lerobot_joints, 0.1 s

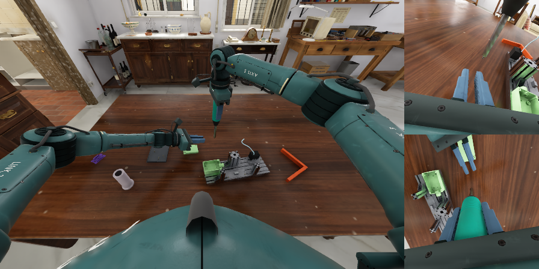R joints 90 12 -84 61 -93 95 -53, 571 -63 231, 0 0 -100, 98 20 0, 36. L joints 72 28 -111 72 20 22 -121, 566 3 78, 33 -87 -36, -92 -39 10, 12. Torso joints 397. Base. Head 0 45. Camera 111 0 567, 71 0 -71, 0 -100 0
{"right_j1.pos": 89.7, "right_j2.pos": 12.1, "right_j3.pos": -83.7, "right_j4.pos": 60.8, "right_j5.pos": -93.3, "right_j6.pos": 94.9, "right_j7.pos": -53.0, "right_grip.pos": 33, "left_j1.pos": 71.7, "left_j2.pos": 28.4, "left_j3.pos": -110.8, "left_j4.pos": 71.8, "left_j5.pos": 20.3, "left_j6.pos": 21.6, "left_j7.pos": -121.3, "left_grip.pos": 11, "t1.pos": 396.8, "forward.pos": 0.0, "left.pos": 0.0, "turn_left.pos": 0.0, "pan.pos": 0.0, "tilt.pos": 45.1}

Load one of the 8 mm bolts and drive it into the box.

{"right_j1.pos": 89.7, "right_j2.pos": 16.1, "right_j3.pos": -83.1, "right_j4.pos": 70.8, "right_j5.pos": -92.5, "right_j6.pos": 96.0, "right_j7.pos": -43.8, "right_grip.pos": 0, "left_j1.pos": 78.9, "left_j2.pos": 33.5, "left_j3.pos": -117.3, "left_j4.pos": 82.9, "left_j5.pos": 24.7, "left_j6.pos": 6.8, "left_j7.pos": -110.3, "left_grip.pos": 8, "t1.pos": 397.0, "forward.pos": 0.0, "left.pos": 0.0, "turn_left.pos": 0.0, "pan.pos": 0.0, "tilt.pos": 45.1}
